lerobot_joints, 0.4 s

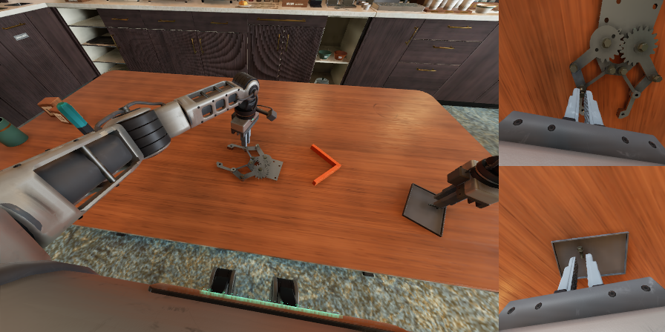R joints 74 75 -94 76 -90 70 118, 412 -520 799, 0 0 -100, -89 46 0, 17. L joints 69 9 -70 52 -118 90 -71, 565 87 812, 1 2 -100, -94 34 0, 10. Torso joints 383. Base. Head 8 52. Camera 114 10 1248, 61 8 -79, 14 -99 0
{"right_j1.pos": 73.7, "right_j2.pos": 75.1, "right_j3.pos": -94.2, "right_j4.pos": 76.2, "right_j5.pos": -89.6, "right_j6.pos": 69.7, "right_j7.pos": 118.3, "right_grip.pos": 15, "left_j1.pos": 68.5, "left_j2.pos": 9.2, "left_j3.pos": -69.8, "left_j4.pos": 51.6, "left_j5.pos": -117.6, "left_j6.pos": 89.6, "left_j7.pos": -70.7, "left_grip.pos": 9, "t1.pos": 382.6, "forward.pos": 0.0, "left.pos": 0.0, "turn_left.pos": 0.0, "pan.pos": 7.9, "tilt.pos": 52.0}

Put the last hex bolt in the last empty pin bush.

{"right_j1.pos": 72.5, "right_j2.pos": 74.4, "right_j3.pos": -94.4, "right_j4.pos": 75.3, "right_j5.pos": -89.4, "right_j6.pos": 68.4, "right_j7.pos": 118.1, "right_grip.pos": 11, "left_j1.pos": 68.6, "left_j2.pos": 9.1, "left_j3.pos": -69.8, "left_j4.pos": 51.6, "left_j5.pos": -117.6, "left_j6.pos": 89.6, "left_j7.pos": -70.7, "left_grip.pos": 0, "t1.pos": 382.6, "forward.pos": -0.1, "left.pos": 0.0, "turn_left.pos": 0.0, "pan.pos": 7.9, "tilt.pos": 52.0}
